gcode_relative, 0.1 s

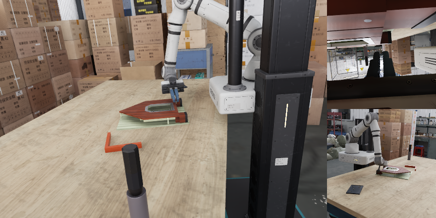R 76 385 76, -91 -12 -40, 13 -99 0, 6. Base. Camera -1004 390 427, 94 5 -34, 2 -100 -8

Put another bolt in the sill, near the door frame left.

G91 G1 X-2.9 Y1.7 Z-0.1 A0.0 B0.0 C0.0 S3.6
